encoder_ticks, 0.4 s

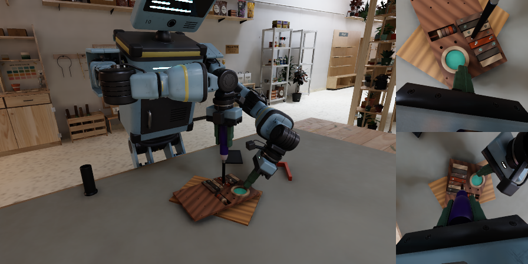R joints 106 10 -89 88 -93 89 -33, 471 15 198, -1 2 -100, 94 35 0, 34. L joints 78 12 -63 50 86 -89 -101, 533 72 44, -34 -41 -84, -76 64 -1, 0. Torso joints 456. Base. Camera 1022 -445 472, -80 51 -31, 55 83 -3
3253,2166,1034,3047,984,3057,1670,34,2940,2189,1337,2614,3029,1040,902,0,456,0,0,2048

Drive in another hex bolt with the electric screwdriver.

3254,2166,1035,3045,986,3058,1669,20,2937,2185,1332,2605,3023,1043,900,0,456,0,0,2048
